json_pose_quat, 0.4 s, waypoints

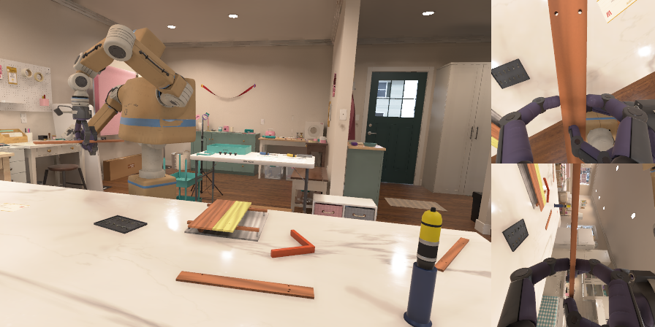R 311 129 260, 0 100 0, 0 0 100, 1, tips 0 -10 130, 0 7 130. L 357 118 248, -1 0 -100, -1 -100 0, 33, tips 0 25 130, 0 -24 130. Base. Camera 740 1362 378, -71 -68 -16, -70 72 4
{"right": {"position": [0.311, 0.129, 0.260], "rotation": [0.000, -0.002, 0.706, 0.708], "gripper": 0.001, "thumb": [0.000, -0.010, 0.130], "index": [0.000, 0.007, 0.130]}, "left": {"position": [0.357, 0.118, 0.248], "rotation": [0.000, 1.000, -0.003, -0.004], "gripper": 0.033, "thumb": [0.000, 0.025, 0.130], "index": [0.000, -0.024, 0.130]}, "base": [0.000, 0.000, 0.000]}

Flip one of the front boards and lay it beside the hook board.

{"right": {"rotation": [0.001, -0.002, 0.706, 0.708], "gripper": 0.000, "thumb": [0.000, -0.002, 0.125], "index": [0.000, -0.009, 0.118]}, "left": {"gripper": 0.015, "thumb": [0.000, 0.011, 0.124], "index": [0.000, -0.004, 0.121]}}
